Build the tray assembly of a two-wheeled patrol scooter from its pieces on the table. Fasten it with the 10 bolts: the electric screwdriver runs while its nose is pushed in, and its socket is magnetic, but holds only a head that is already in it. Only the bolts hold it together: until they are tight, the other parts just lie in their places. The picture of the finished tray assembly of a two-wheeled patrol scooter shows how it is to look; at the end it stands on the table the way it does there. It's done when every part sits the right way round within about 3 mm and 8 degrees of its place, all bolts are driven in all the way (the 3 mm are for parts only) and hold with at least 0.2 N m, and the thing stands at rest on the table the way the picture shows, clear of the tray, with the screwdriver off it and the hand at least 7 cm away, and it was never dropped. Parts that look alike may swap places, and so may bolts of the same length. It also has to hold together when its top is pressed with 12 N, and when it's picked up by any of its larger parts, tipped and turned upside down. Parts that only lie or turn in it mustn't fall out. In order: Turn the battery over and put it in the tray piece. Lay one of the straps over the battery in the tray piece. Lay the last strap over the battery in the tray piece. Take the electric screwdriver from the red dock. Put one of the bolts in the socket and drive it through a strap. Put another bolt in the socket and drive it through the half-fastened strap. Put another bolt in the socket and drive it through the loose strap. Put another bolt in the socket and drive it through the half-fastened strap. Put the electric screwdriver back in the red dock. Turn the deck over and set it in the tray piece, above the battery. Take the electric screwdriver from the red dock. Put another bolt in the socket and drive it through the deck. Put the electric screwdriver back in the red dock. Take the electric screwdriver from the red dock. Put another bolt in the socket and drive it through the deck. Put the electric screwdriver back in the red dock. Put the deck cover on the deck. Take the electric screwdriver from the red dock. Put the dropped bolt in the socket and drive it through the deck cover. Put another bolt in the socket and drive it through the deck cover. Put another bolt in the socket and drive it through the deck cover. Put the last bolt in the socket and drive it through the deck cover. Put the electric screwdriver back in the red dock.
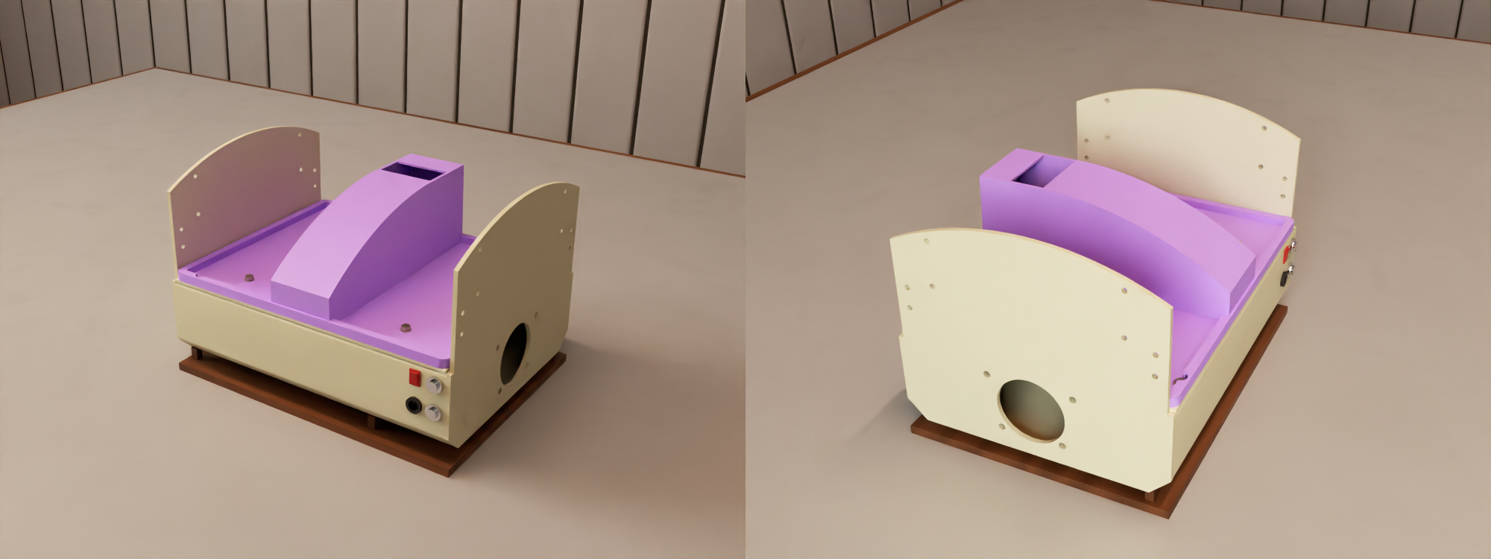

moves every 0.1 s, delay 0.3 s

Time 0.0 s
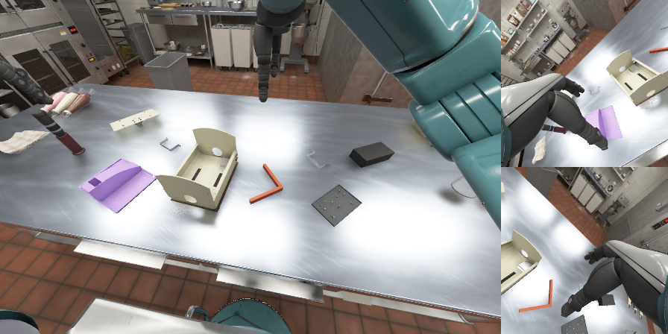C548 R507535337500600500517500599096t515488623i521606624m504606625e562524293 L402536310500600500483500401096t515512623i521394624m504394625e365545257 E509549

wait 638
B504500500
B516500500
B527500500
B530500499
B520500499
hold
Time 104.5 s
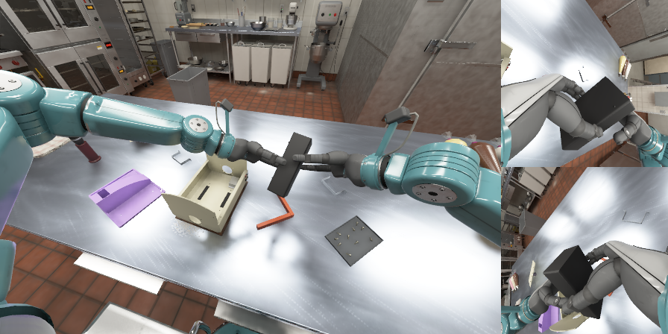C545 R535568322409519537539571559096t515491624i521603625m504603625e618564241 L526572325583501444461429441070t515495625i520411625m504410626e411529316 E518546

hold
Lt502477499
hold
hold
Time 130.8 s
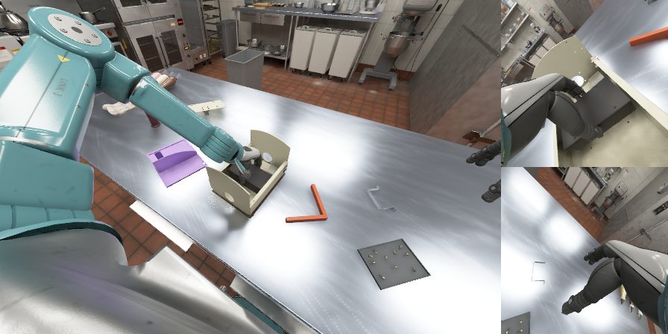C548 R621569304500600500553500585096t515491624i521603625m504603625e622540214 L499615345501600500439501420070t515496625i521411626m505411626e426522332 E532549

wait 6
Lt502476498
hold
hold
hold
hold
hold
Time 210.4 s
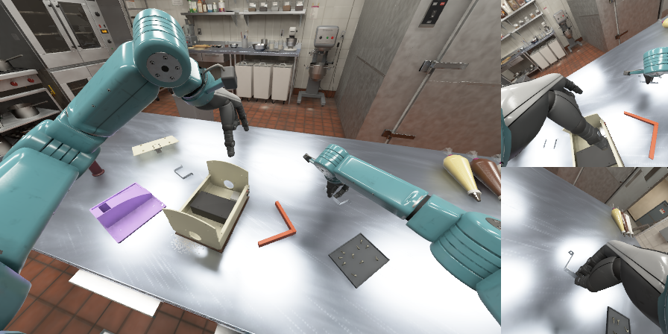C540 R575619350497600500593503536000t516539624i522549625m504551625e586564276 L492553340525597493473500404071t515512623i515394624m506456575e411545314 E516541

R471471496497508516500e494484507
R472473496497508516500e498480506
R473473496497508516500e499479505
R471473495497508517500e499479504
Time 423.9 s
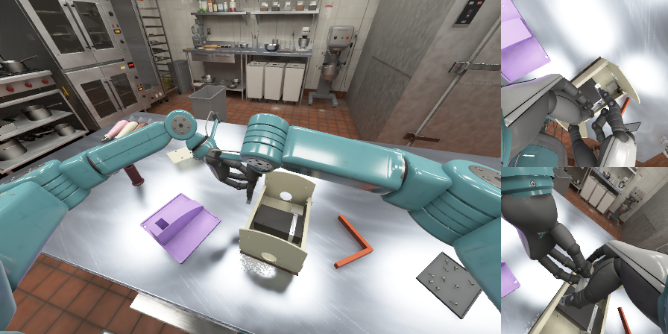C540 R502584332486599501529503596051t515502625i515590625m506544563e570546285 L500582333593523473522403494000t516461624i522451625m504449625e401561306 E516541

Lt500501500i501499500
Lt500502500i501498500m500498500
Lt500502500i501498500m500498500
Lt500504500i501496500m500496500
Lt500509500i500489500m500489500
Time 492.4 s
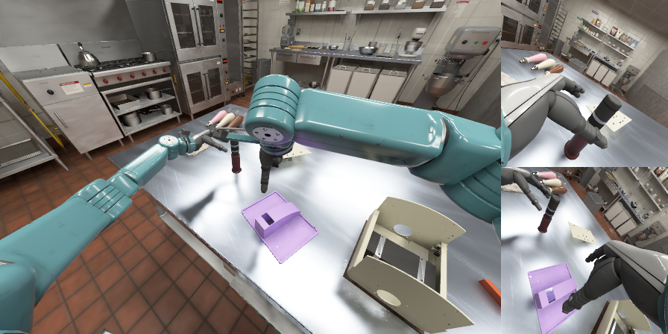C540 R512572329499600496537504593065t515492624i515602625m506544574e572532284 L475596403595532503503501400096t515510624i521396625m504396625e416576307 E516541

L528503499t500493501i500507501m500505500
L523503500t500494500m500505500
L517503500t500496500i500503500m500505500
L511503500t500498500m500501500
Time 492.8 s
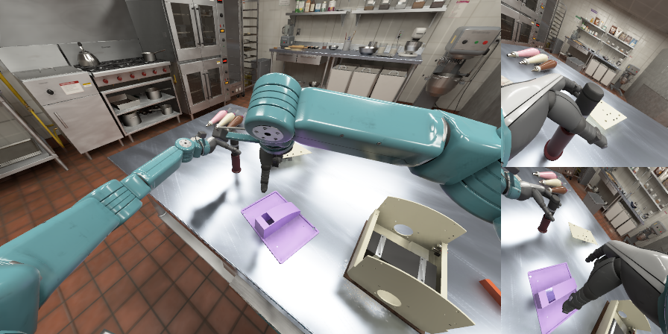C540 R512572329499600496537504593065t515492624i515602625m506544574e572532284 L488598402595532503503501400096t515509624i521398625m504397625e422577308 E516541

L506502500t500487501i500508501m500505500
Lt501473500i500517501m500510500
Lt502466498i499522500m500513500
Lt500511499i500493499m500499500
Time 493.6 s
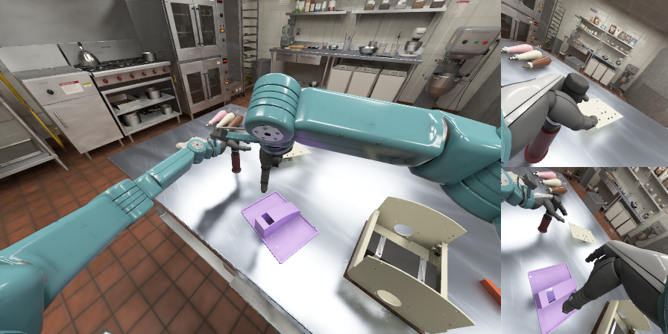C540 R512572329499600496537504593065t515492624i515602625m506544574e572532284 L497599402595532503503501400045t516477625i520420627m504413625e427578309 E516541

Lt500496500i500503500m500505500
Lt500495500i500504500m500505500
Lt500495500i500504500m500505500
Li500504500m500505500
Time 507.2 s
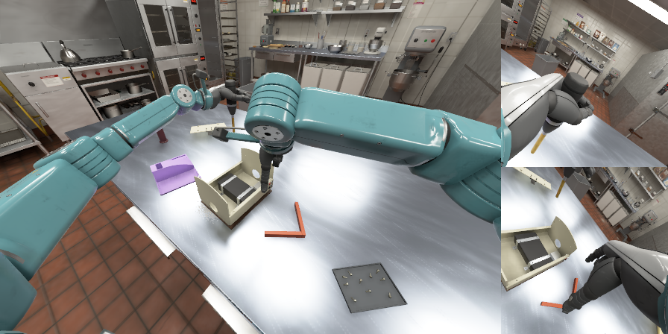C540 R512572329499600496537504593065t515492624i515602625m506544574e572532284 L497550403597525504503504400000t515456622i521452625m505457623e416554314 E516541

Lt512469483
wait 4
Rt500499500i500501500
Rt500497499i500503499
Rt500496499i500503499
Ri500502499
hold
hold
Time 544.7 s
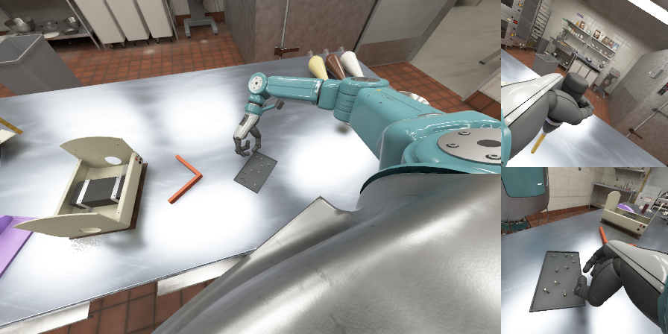C557 R500619340526586457414500449002t518534607i518559608m506543574e563562336 L361544338557525579581504441000t515457622i521453625m505457622e381548220 E464557

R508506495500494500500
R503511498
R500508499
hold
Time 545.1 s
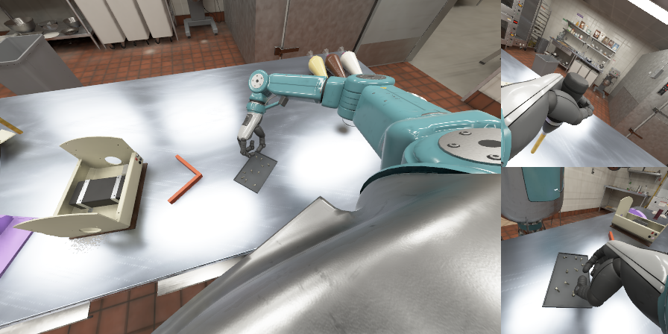C557 R505616337531587461421500438002t518534607i518560608m506543574e565560336 L361544338557525579581504441000t515457622i521453625m505457622e381548220 E464557

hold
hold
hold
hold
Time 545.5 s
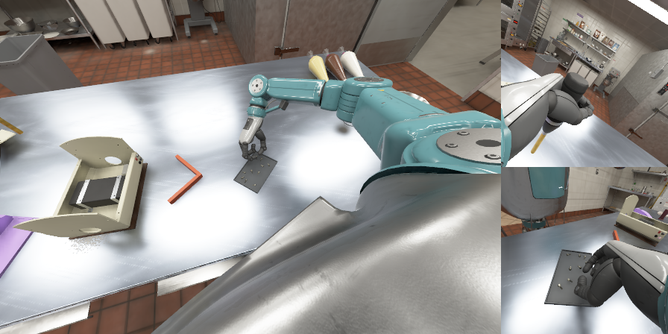C557 R506619336532587461422500437002t518534607i518560608m506543574e564562336 L361544338557525579581504441000t515457622i521453625m505457622e381548220 E464557

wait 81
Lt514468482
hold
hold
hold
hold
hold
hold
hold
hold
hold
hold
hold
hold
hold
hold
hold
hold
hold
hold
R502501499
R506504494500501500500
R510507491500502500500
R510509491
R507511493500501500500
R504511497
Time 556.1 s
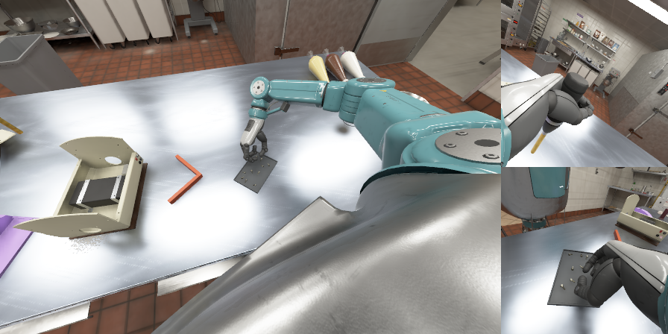C557 R507621335532587461422500438002t518534607i518560608m506543574e566562336 L361544338557525579581504441000t515457622i521453625m505457622e381548220 E464557

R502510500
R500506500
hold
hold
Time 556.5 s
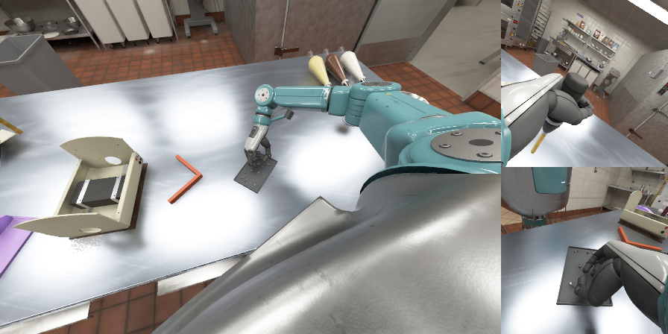C557 R510625333531587461421501439002t518534607i518560608m506543574e569563334 L361544338557525579581504441000t515457622i521453625m505457622e381548220 E464557

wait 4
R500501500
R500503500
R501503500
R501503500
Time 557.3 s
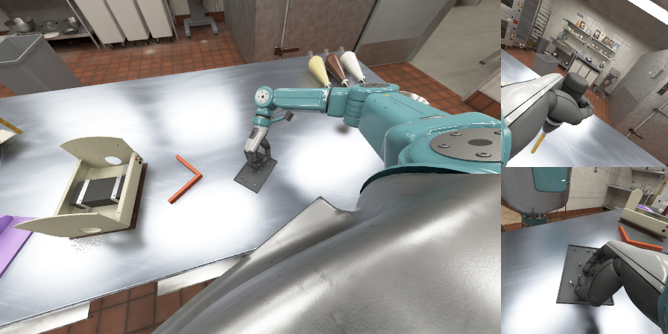C557 R510626333531587461421501439002t518534607i518560608m506543574e569564334 L361544338557525579581504441000t515457622i521453625m505457622e381548220 E464557

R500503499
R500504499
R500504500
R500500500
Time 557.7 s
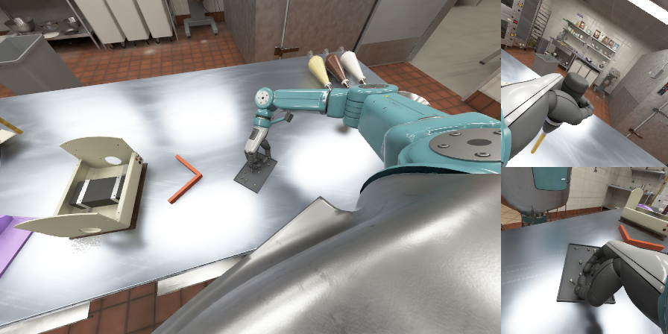C557 R510627333531587461421501439002t518534607i518560608m506543574e569564334 L361544338557525579581504441000t515457622i521453625m505457622e381548220 E464557

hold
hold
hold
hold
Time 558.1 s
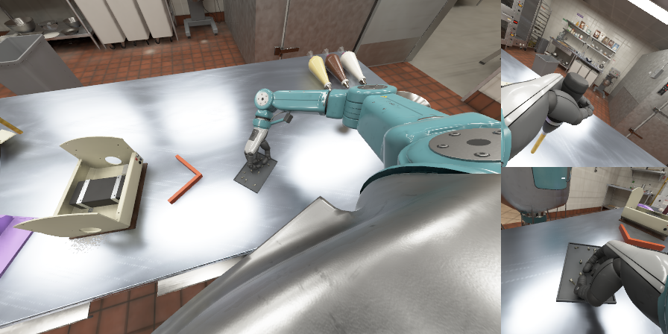C557 R510628333531587461421500439002t518534606i518559608m506543574e568565334 L361544338556525579581504441000t515457622i521453625m505457622e381548220 E464557

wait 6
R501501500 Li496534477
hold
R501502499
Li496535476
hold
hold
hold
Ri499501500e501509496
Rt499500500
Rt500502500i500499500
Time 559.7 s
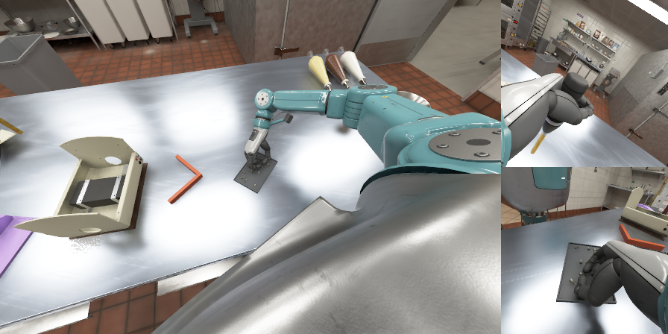C557 R510628333531587461421500439002t518534606i518559608m506543574e568565334 L361544338557525579581504441000t515457622i521452625m505458622e381548220 E464557

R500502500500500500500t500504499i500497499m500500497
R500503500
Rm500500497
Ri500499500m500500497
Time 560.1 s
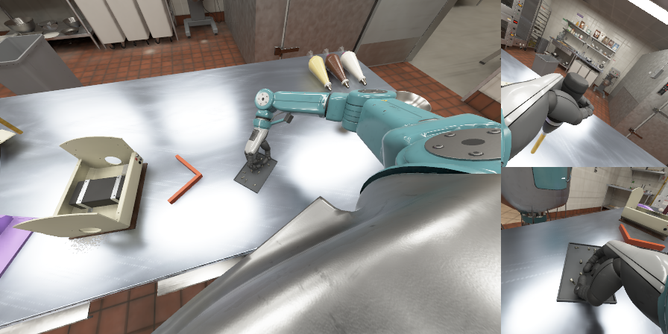C557 R510628332531587461421500439001t518535606i518559607m506543574e569567333 L361544338557525579581504441000t515457622i521452625m505458622e381548220 E464557

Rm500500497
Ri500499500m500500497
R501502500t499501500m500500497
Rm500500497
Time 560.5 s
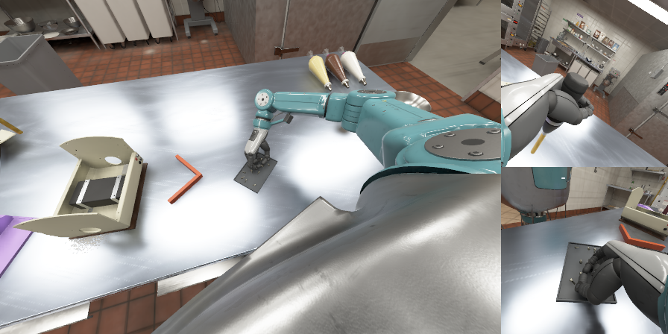C557 R510628332531587461421500439000t518538605i519557606m506543571e569567333 L361544338557525579581504441000t515457622i521452625m505458622e381548220 E464557

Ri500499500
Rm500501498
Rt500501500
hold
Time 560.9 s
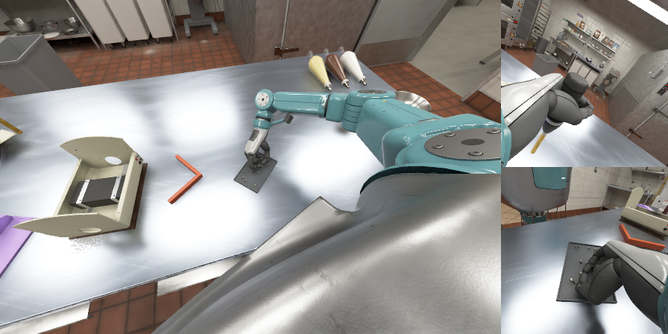C557 R510628332531587461421500439000t518539604i519556606m506543566e569567333 L361544338557525579581504441000t515457622i521452625m505458622e381548220 E464557

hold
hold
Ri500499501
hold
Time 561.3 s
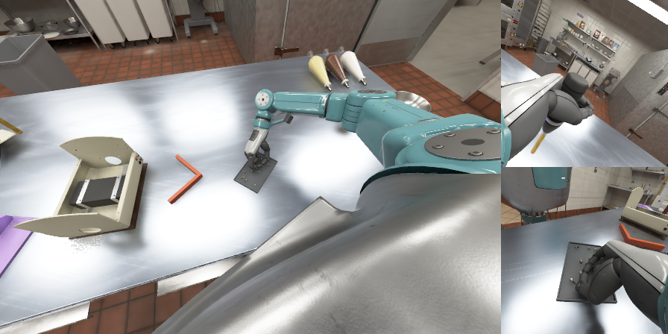C557 R510628332531587461421500439000t519540604i519555606m506544565e569567333 L361544338557525579581504441000t515457622i521452625m505458622e381548220 E464557

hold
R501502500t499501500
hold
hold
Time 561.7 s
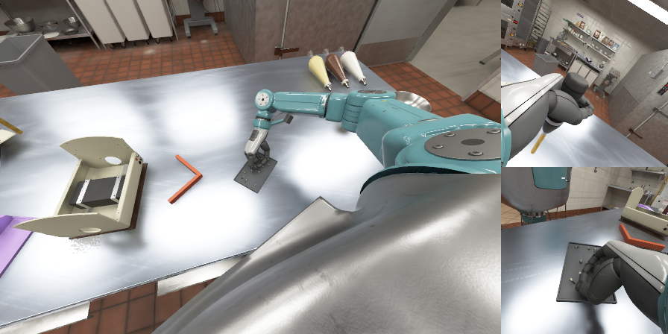C557 R510628332531587461421500439000t519540604i519554606m506544565e569567333 L361544338557525579581504441000t515457622i521452625m505458622e381548220 E464557

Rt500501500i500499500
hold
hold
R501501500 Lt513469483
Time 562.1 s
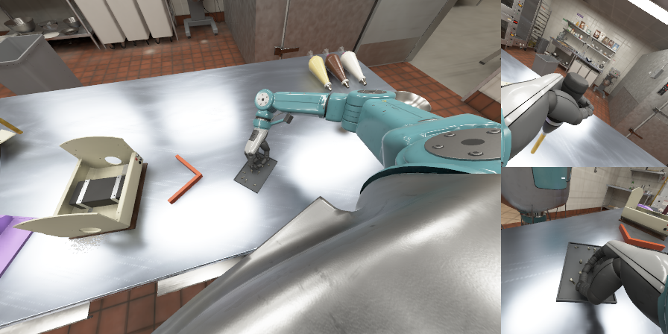C557 R510628332531587461421500439000t518540604i519554606m506544565e569567333 L361544338557525579581504441000t515457622i521452625m505458622e381548220 E464557

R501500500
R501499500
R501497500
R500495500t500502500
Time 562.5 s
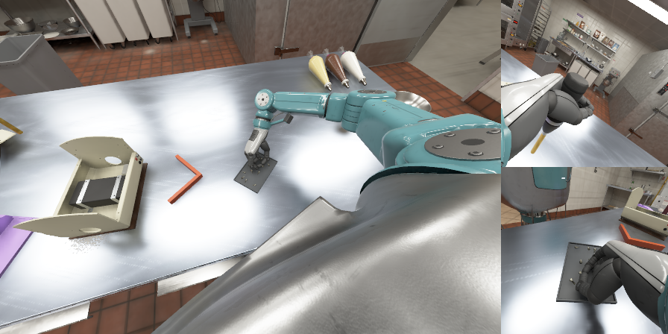C557 R510628332531587461421500439000t518540605i519554606m506544565e569567333 L361544338557525579581504441000t515457622i521452625m505458622e381548220 E464557

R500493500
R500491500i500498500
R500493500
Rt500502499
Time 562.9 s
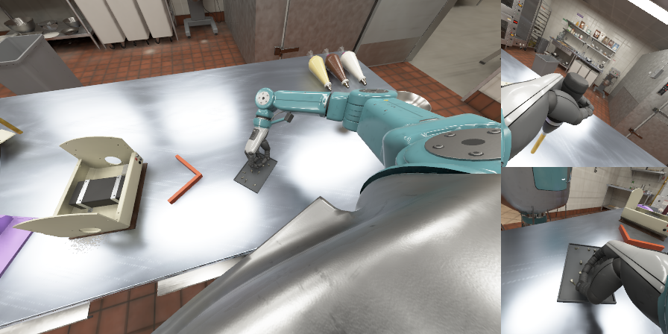C557 R510627332531587461421500439000t518541605i519554607m506544565e569566333 L361544338557525579581504441000t515457622i521452625m505458622e381548220 E464557

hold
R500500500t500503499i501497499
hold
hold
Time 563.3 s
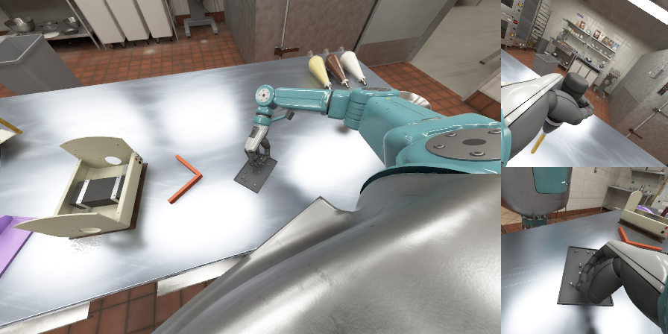C557 R510625332531587461421500439000t518541606i519554607m506544565e570565333 L361544338557525579581504441000t515457622i521452625m505458622e381548220 E464557

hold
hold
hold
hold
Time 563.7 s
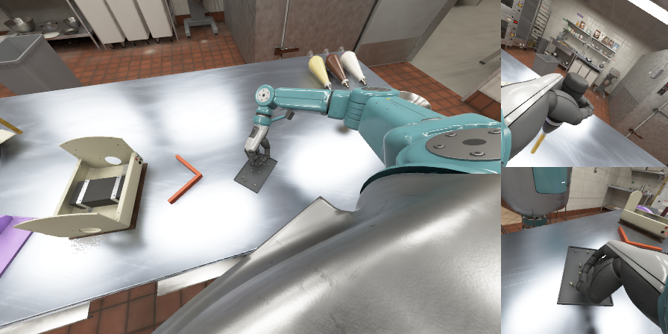C557 R510625332531587461421500439000t518541606i520554608m506544565e570565333 L361544338557525579581504441000t515457622i521452625m505458622e381548220 E464557

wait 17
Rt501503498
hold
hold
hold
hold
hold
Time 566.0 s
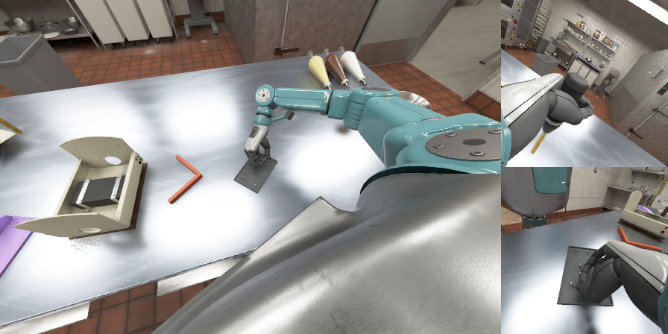C557 R510625332531587461421500439000t518541606i520554608m506544565e570565333 L361544338557525579581504441000t515457622i521452625m505458622e381548220 E464557

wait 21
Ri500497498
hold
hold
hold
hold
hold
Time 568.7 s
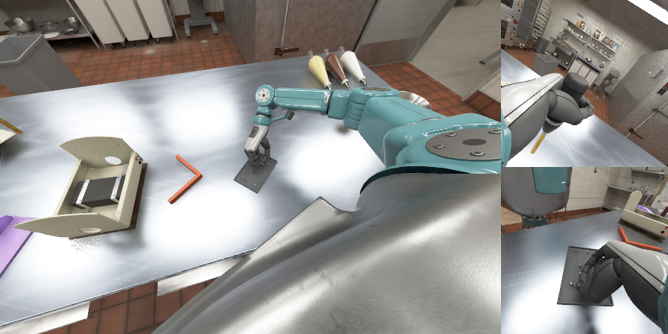C557 R510625332531587461421500439000t518541606i519554607m506544565e570565333 L361544338557525579581504441000t515457622i521452625m505458622e381548220 E464557

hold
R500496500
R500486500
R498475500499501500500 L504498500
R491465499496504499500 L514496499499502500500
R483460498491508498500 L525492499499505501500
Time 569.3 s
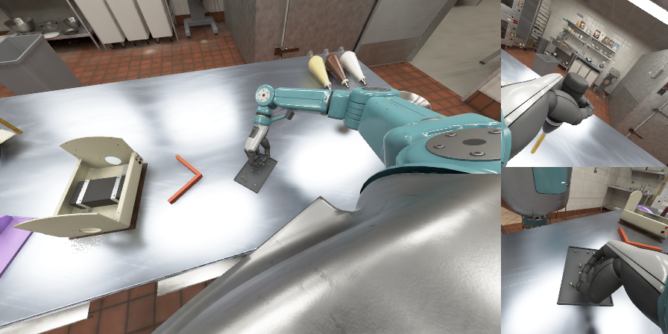C557 R510624332531587461421500439000t518541606i519554607m506544565e570565333 L361544338557525579581504441000t515457622i521452625m505458622e381548220 E464557

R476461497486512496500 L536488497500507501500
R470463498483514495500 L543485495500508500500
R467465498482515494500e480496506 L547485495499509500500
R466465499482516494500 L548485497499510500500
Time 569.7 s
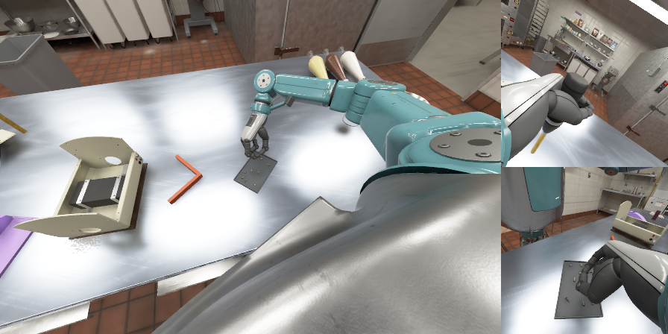C557 R506610332529584454417498444000t518541606i519554607m506544565e570562334 L367543338559525577579504438000t515457622i521452625m505458622e380547219 E464557

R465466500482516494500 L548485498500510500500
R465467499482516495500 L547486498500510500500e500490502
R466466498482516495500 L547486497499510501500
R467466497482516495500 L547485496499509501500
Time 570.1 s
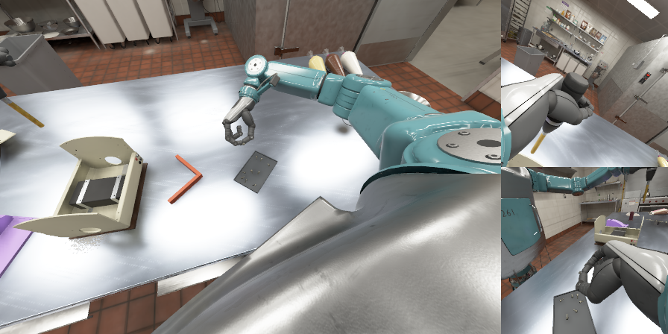C557 R492594330522566428407493465000t519541606i519553607m506544565e562561337 L386537336568525569570504429000t515457622i521452625m505458622e379544216 E464557

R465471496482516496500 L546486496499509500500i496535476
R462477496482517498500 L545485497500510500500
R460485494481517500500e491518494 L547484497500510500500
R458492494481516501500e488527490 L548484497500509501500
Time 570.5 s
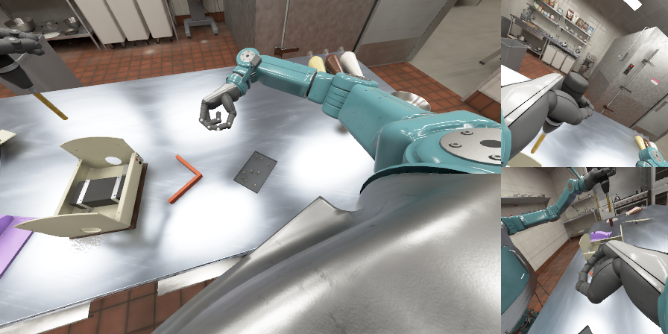C557 R476579329508543410401495489000t519541606i519553607m506544565e556561338 L407531335577525559560504420000t515457622i521452625m505458622e379540217 E464557

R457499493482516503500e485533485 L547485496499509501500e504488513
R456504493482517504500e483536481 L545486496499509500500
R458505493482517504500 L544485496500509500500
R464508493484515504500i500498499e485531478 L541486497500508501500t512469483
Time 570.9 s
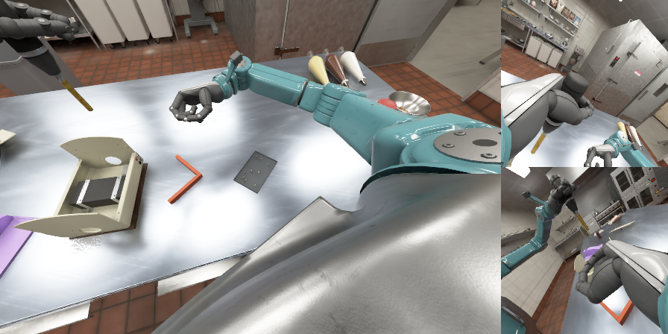C557 R458570327486517402401497514000t519541606i519553607m506544565e551567335 L427525333584525548548504412000t515457622i521452625m505458622e380537221 E464557

R479514496489512504500 L532489498500506501500
R492517498493509503500 L520492498500504500500
R499511499 L509496499
L503498499
